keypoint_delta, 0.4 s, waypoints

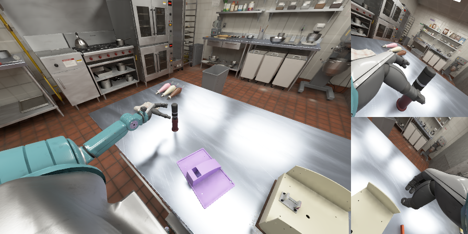R 539 322 140, 0 100 0, 66 0 75, 25, tips 15 27 124, 21 67 125, 4 67 125. L -48 413 543, 93 31 20, 20 1 -98, 96, tips 15 10 124, 21 -104 125, 4 -104 126. Base. Head 41 40. Camera 567, 0 65 76, 100 0 0

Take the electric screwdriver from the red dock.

R500500500498501497504501504t500500500m500500500 L560511509501495501501496501t500500500i500500500m500500500 B500500500 E499500
